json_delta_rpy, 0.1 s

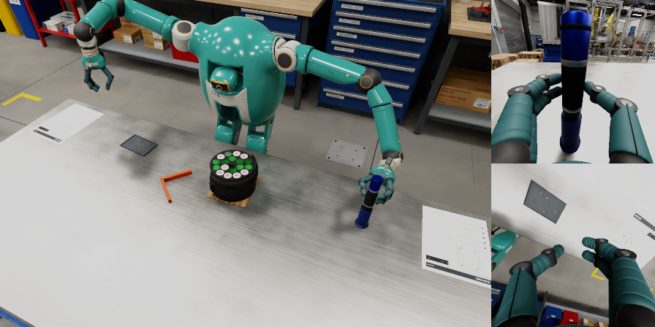R 368 -470 272, 0 0 -100, 47 -88 0, 27, tips 0 -23 146, 12 21 147, -12 21 146. L 414 683 147, 98 -17 0, -17 -98 0, 30, tips 0 24 145, 12 -24 146, -12 -23 147. Base. Camera 1305 622 1007, -68 -31 -67, -41 91 -1

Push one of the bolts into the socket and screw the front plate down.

{"left": {"grip": 0.11, "thumb": {"thumb_x": 0.0, "thumb_y": -1.0, "thumb_z": -0.8}, "index": {"index_x": 0.0, "index_y": 2.5, "index_z": -1.5}, "middle": {"middle_x": 0.0, "middle_y": 1.6, "middle_z": -0.5}}}
